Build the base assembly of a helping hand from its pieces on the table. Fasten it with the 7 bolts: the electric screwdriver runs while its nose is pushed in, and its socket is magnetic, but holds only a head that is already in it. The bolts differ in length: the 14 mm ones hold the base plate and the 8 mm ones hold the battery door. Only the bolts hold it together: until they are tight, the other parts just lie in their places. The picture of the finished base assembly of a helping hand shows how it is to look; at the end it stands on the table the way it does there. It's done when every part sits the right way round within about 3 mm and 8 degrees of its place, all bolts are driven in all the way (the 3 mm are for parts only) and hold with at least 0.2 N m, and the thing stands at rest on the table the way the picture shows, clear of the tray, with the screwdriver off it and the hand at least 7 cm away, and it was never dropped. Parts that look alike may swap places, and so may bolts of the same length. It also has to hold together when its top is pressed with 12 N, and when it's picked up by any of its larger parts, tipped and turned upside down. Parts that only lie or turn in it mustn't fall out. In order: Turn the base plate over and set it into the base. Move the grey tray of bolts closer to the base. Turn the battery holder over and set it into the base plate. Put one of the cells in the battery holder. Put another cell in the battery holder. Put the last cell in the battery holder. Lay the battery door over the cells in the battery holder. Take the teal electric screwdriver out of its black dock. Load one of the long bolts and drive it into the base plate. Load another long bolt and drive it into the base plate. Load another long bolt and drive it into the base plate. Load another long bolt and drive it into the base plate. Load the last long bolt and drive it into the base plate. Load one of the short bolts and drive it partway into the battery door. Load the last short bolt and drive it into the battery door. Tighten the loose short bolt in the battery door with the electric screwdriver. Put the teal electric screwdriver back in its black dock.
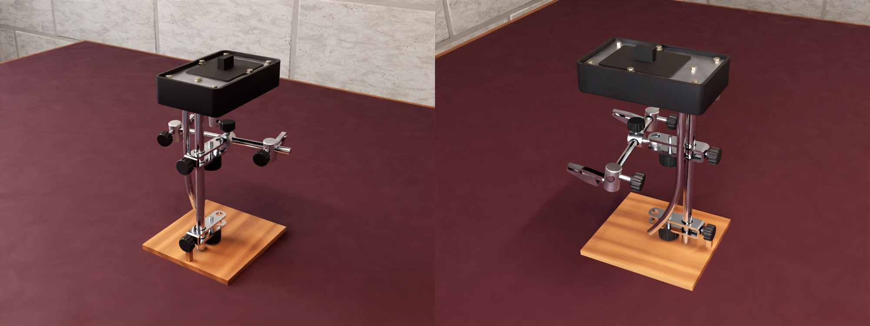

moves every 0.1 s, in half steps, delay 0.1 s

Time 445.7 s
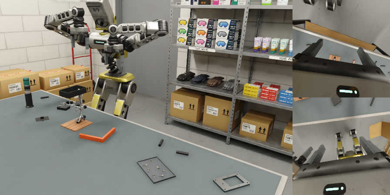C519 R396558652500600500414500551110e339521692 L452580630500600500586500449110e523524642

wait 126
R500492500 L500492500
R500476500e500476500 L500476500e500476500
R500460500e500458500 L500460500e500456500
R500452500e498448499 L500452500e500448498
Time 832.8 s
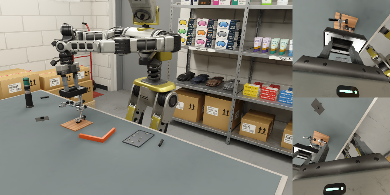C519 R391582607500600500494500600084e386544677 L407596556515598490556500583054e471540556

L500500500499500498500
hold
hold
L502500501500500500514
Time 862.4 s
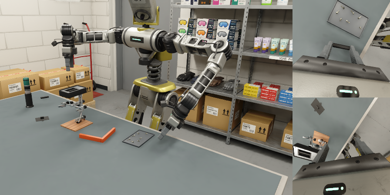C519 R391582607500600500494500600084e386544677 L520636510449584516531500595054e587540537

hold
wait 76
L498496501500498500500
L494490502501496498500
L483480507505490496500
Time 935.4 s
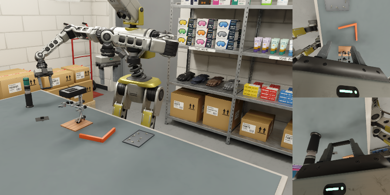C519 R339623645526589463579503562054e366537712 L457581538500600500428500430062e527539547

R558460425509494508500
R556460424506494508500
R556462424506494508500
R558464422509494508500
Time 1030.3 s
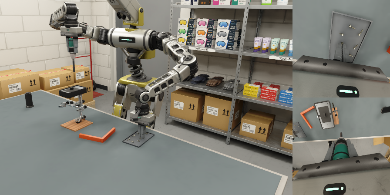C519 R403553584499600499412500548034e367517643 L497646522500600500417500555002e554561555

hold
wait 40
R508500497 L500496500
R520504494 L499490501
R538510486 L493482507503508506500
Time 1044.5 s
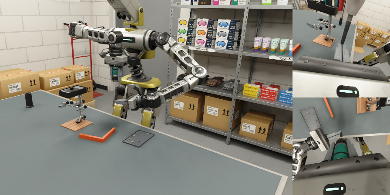C519 R463585562499600500412500547034e405526606 L462614563410517539540500592001e570579574

L497496500506498517500
L497496500506500517500
L497494500506500517500
L499494501506500514500
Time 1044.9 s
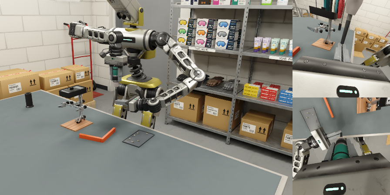C519 R463585562499600499412500547034e405526606 L462614563408506540540500592002e569583576

L499496501504500510500
R500504500
R500500500
R500496503
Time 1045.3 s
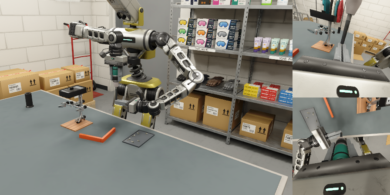C519 R462585562499600499412500547034e405526606 L462614563408500540540500592002e567586578

R500492503
R500492500
hold
hold
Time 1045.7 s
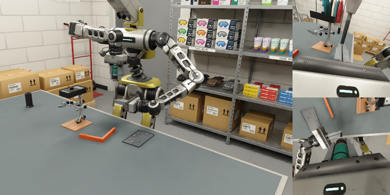C519 R462584563499600499412500548034e405526606 L461613563408499540540500592001e567586578

R501498501
hold
hold
hold
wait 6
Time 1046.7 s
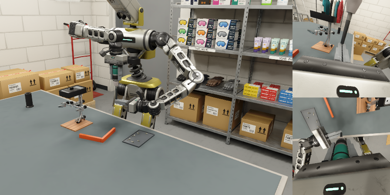C519 R463584563499600499412500548034e405526606 L462613563408499540540500592001e567586578

hold
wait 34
L500500500500500500515
L500500500500500500509
hold
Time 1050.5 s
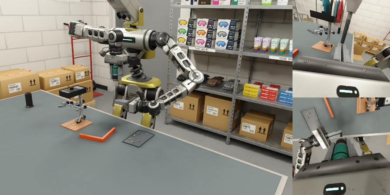C519 R463584563499600499412500548034e405526606 L462614563408500540540500592016e567586578

hold
L503500500
L507500498
R500496500 L513500495500500497500
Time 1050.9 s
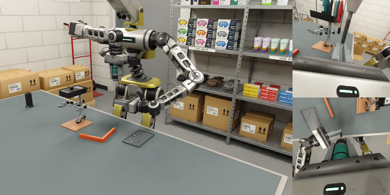C519 R463584563499600499412500548034e405526606 L462614563408499540540500592010e568586578

R500488500 L521502490503500494500
R497480500 L528504482507500490500
R490468499 L529506475517498480500
R479460496 L525510471526496467500e514462477
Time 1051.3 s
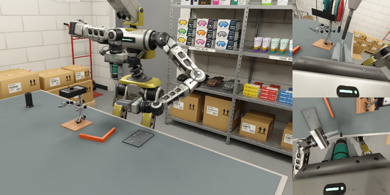C519 R462582563499600499412500547034e405525606 L466614560408502540539496592010e570583577

R460456492 L518516467534492455500
R445458488 L512520464540490447500
R430458486 L509520464543486441500
R422460486 L509520462544480440500
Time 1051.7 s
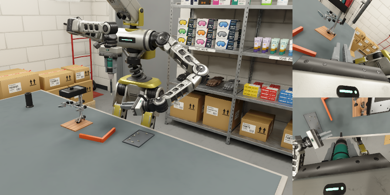C519 R455573561499600499412500548034e401521609 L470617554410521538529464589010e572575572

R418464485 L512520462543474441500
R416468483 L512522462541472443500
R416470480 L512520462538468443500
R415474482 L513520460537464441500
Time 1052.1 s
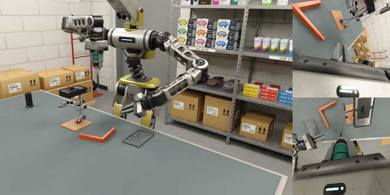C519 R438566558500600499412500547034e393519614 L472622546419547534492433574010e570567566

R415478482 L515518462534458444500
R415480482 L515518462533454446500
R413484483 L515518462529452447500
R412490482 L513516460524450449500
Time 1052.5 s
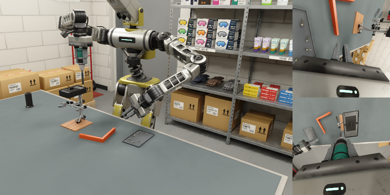C519 R419561554500600500412500548034e388519617 L475626537434570528445430546010e566561561

R413494483 L513516460523446450500e467470474
R420498485 L516516460519442452500
R433504486 L518516459515440453500
R452510490 L516516460510440455500
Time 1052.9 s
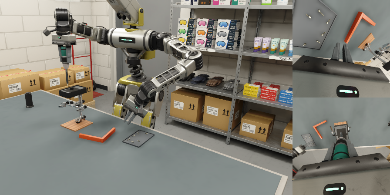C519 R401560550500600500412500548034e385520619 L478629529455587519412453508010e559555556

R472514495 L516516460508438457500
R486514497 L516514460503436459500
R496512499 L516514463499436460500
R500508500 L515514464496440463500
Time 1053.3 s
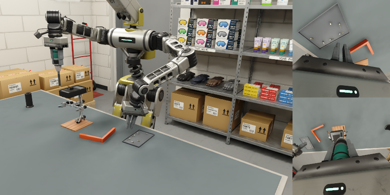C519 R394563549499600500412500548034e384522619 L482633520478597509408483464010e550552552

L512520470494450472500
L509524479494462480500
L508528489497478489500
L503526494500490494500
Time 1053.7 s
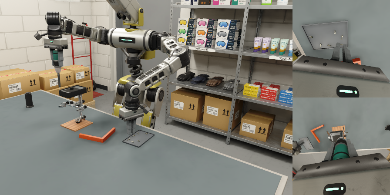C519 R394564549499600500412500547034e384522619 L485637514498600501426499433010e541552549

L500520500
L500512503
L500504500
hold
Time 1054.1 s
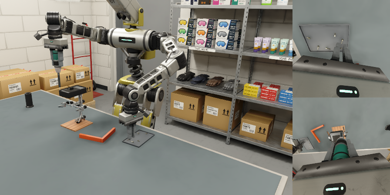C519 R394564549499600500412500548034e384522619 L485641513500600501429501430010e538554549

hold
hold
hold
hold
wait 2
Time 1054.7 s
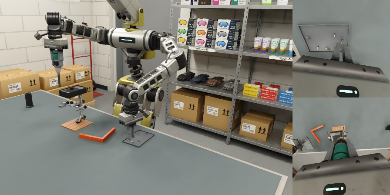C519 R394564549499600500412500548034e384522619 L485641513500600501429501430010e538554549

hold
hold
hold
hold
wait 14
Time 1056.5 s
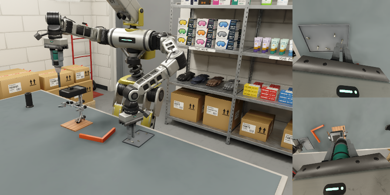C519 R394564549499600500412500548034e384522619 L485641513500600501429501430010e538554549

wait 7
R501498501
R503498503e497492503
R504498507
R506500508
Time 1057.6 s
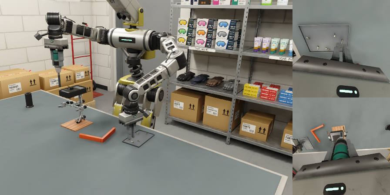C519 R394564549499600500412500547034e384522619 L485641513500600501429501430010e538554549

R504502507
R503504503
R501506501
R501508501
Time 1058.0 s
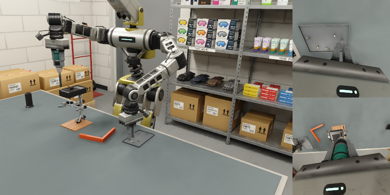C519 R395565550499600499412500548034e382522620 L485641513500600501429501430010e538554549

R500510500
R500510500
R499508501
R499506501
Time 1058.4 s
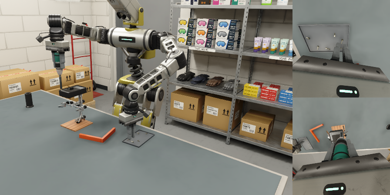C519 R395567550499600500412500548034e382523620 L485641513500600501429501430010e538554549

R500506500
hold
hold
R500498500
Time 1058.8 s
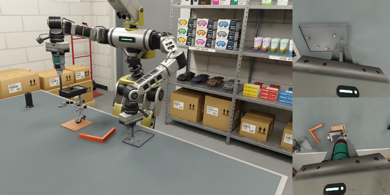C519 R395568550499600500412500548034e381524621 L485641513500600501429501430010e538554549

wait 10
R500502500
R499506499
R497512500
hold
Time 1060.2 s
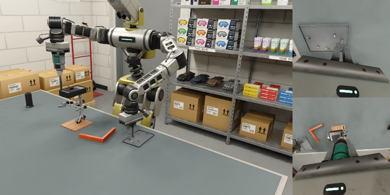C519 R395569550500600500412500548034e381524621 L485641513500600501429500430010e538554549

hold
R499510499
hold
hold
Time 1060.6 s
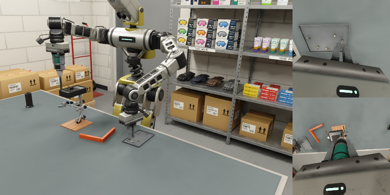C519 R395569550500600499412500548034e381524621 L485641513500600501429500430010e538554549

R499510499
R499512499
hold
hold
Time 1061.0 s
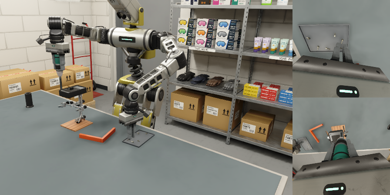C519 R395569550500600500412500548034e381524621 L485641513500600501429500430010e538554549

hold
hold
R499512499
hold
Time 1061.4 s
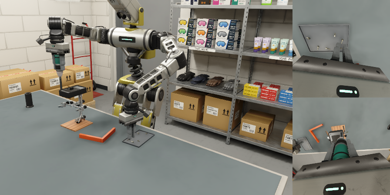C519 R395569550500600500412500548034e381524621 L485641513500600501429500430010e538554549

hold
hold
hold
R499512499
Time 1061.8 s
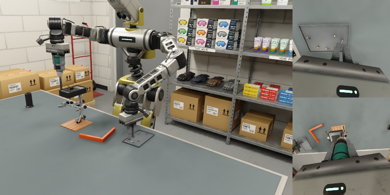C519 R395570550500600500412500547034e381524621 L485641513500600501429500430010e538554549

hold
hold
hold
hold
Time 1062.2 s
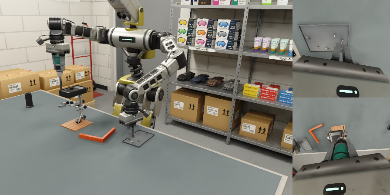C519 R395570550500600500412500547034e381524621 L485641513500600501429500430010e538554549

R499512499
hold
hold
hold
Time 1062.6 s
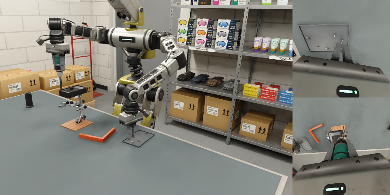C519 R395570550499600500412500547034e381524621 L485641513500600501429500430010e538554549

R499512499
hold
hold
hold
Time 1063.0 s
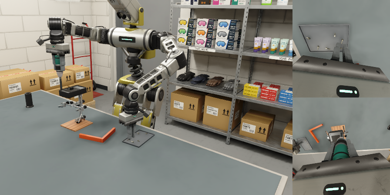C519 R395570550499600500412500547034e381524621 L485641513500600501429500430010e538554549

R499512499
hold
hold
hold
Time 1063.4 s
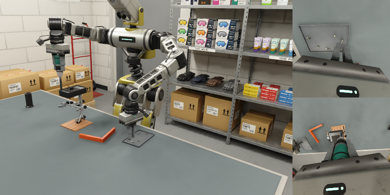C519 R395570550499600500412500547034e381524621 L485641513500600501429500430010e538554549

R499512499
hold
hold
R499512499
